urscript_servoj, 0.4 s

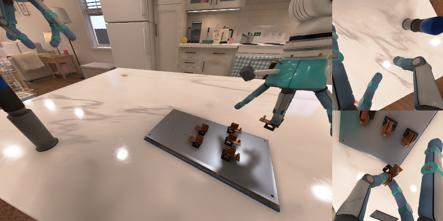R joints 80 59 -84 114 91 -83 118, 388 -232 104, -11 -10 -99, 68 -73 0, 2, tips 0 -7 123, 85 0 117, 0 9 123, -79 0 120. L joints 71 71 -50 105 -85 102 -141, 451 329 249, 0 0 -100, -99 17 0, 32, tips 0 23 123, 96 0 108, 0 -23 123, -95 0 110. Torso joints 410. Base. Camera 165 7 261, 83 7 -56, 8 -100 0
servoj([1.3992, 1.0218, -1.4687, 1.9914, 1.5844, -1.4516, 2.0640]) # right
rq_move(251) # right
set_thumb([0.000, -0.007, 0.123]) # right
set_index([0.085, 0.000, 0.117]) # right
set_middle([0.000, 0.009, 0.123]) # right
set_ring([-0.079, 0.000, 0.120]) # right
servoj([1.2369, 1.2443, -0.8649, 1.8239, -1.4796, 1.7888, -2.4559]) # left
rq_move(189) # left
set_thumb([0.000, 0.023, 0.123]) # left
set_index([0.096, 0.000, 0.108]) # left
set_middle([0.000, -0.023, 0.123]) # left
set_ring([-0.095, 0.000, 0.110]) # left
set_torso([0.410])
set_base([0.000, 0.000, 0.0000])

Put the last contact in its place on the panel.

servoj([1.4723, 0.7348, -1.4690, 1.7213, 1.5778, -1.4963, 1.7966]) # right
rq_move(255) # right
set_thumb([0.000, 0.001, 0.120]) # right
set_index([0.087, 0.000, 0.116]) # right
set_middle([0.000, -0.001, 0.118]) # right
set_ring([-0.080, 0.000, 0.120]) # right
servoj([1.2425, 1.2453, -0.8624, 1.8210, -1.4744, 1.7953, -2.4561]) # left
set_thumb([0.000, 0.023, 0.124]) # left
set_index([0.096, 0.000, 0.109]) # left
set_ring([-0.096, 0.000, 0.108]) # left
set_torso([0.408])
set_base([0.000, 0.000, -0.0004])
